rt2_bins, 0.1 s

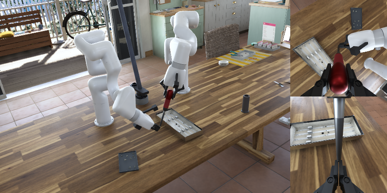R 432 -180 82, 18 69 -70, 97 -26 0, 2. L 457 -88 269, -8 -33 -94, -54 -77 32, 35. Camera 1476 -857 920, -76 46 -46, 55 83 -8

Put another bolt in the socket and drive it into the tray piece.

0 128 128 128 128 128 128 255 128 128 128 128 128 128 255
